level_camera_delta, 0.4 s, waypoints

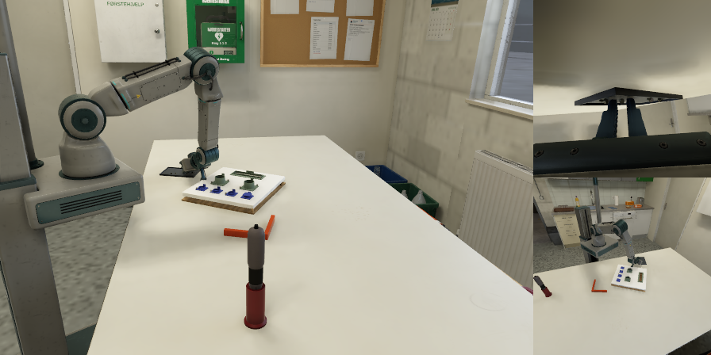R -324 551 1581, -50 53 69, -81 0 -58, 12. Base. Camera 569, 1 34 94, 100 -2 0

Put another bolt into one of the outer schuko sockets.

R500500500500499500488
